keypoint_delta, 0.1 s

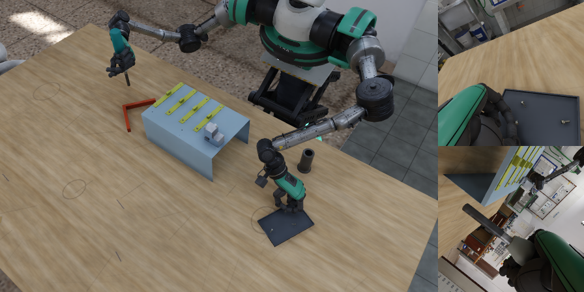R -355 757 906, -46 11 -88, 89 14 -44, 0, tips 15 52 120, 23 44 123, 5 36 118, -10 39 72, -22 37 69. L 203 991 531, -9 98 -20, -93 -1 37, 0, tips 18 -39 106, 19 -51 108, 7 -44 67, -10 -42 60, -22 -40 54. Base. Camera 1013, -1 78 62, 100 1 0

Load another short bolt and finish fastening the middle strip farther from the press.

R500498500501502501501502501t514522486i490476484m499495496r500501494l502502491 L500500500t500498499i501503498m500500500l500500500
